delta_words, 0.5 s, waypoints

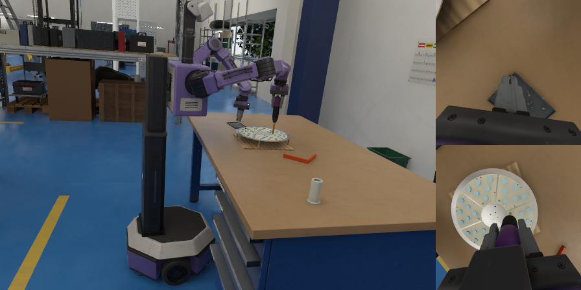R 358 301 1826, 2 98 21, 100 -1 -6, 35. L 175 458 2099, -12 98 -16, -80 0 60, 2. Base. Camera 523, 2 29 96, 100 -8 0

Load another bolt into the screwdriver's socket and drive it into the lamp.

R right 1 down 5 away 1 tipaway 0 close 35 L left 45 up 11 near 123 tipnear 38 ccw 3 tipleft 27 close 2 B500500500
